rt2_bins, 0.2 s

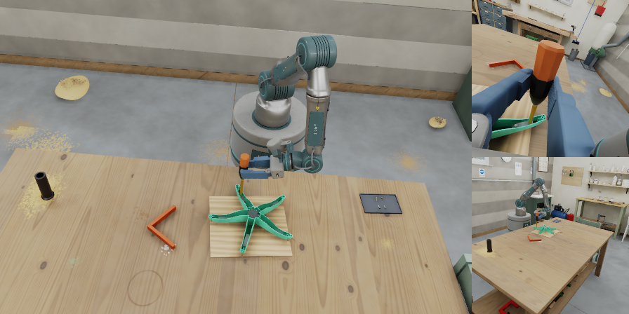R 409 -109 170, 0 -97 -24, -100 0 0, 31. Base. Camera 1503 -129 1283, -71 -1 -70, -6 100 6

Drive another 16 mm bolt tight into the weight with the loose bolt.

0 128 128 128 128 128 128 193 128 128 128
